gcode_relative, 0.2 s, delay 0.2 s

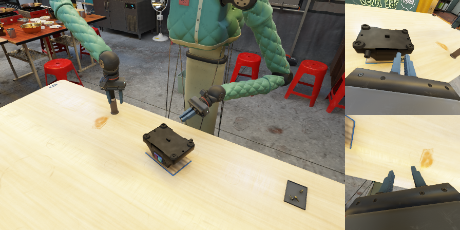R 614 -164 182, 0 0 -100, 50 -87 0, 46. L 517 165 141, 81 -45 -39, -49 -87 0, 11. Camera 1282 541 797, -70 -40 -60, -50 86 2

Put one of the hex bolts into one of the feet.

T1 G91 G1 X-0.1 Y-0.6 Z-0.1 A0.0 B0.0 C0.0 S46.1
T2 G91 G1 X-0.2 Y-10.5 Z2.0 A0.3 B-1.8 C-0.4 S0.0
